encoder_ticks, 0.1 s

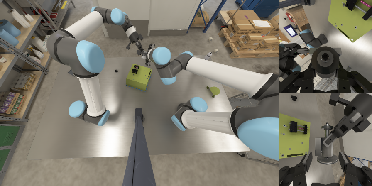R joints 38 -14 127 156 110 130, 411 -80 322, 71 13 -69, 70 -22 68, 64. L joints 19 28 71 57 44 -82, 477 -52 284, -67 -53 -51, 66 -13 -74, 38. Camera -102 -2 840, 39 -1 -92, -3 -100 0
2480,1891,3497,3827,3297,3524,64,2266,2368,2859,2700,2544,1115,38

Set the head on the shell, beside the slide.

2480,1889,3495,3821,3297,3525,64,2266,2368,2857,2696,2543,1113,0
